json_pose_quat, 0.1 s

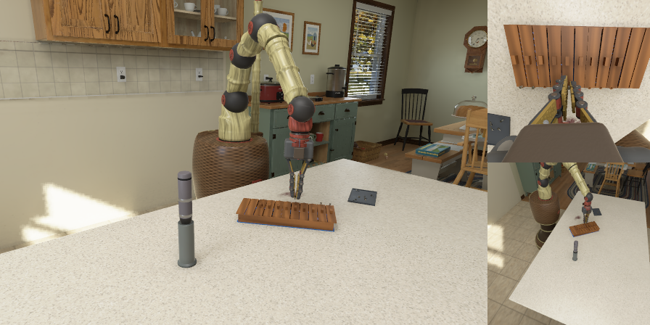R 615 -216 74, 0 -1 -100, -75 -67 1, 4. Base. Camera 1307 -1064 474, -72 64 -27, 66 75 2
{"arm": {"position": [0.615, -0.216, 0.074], "rotation": [0.003, 0.913, -0.409, -0.001], "gripper": 0.004}, "base": [0.000, 0.000, 0.000]}

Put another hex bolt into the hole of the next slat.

{"arm": {"position": [0.644, -0.189, 0.071], "rotation": [0.000, 0.905, -0.425, 0.001], "gripper": 0.001}}
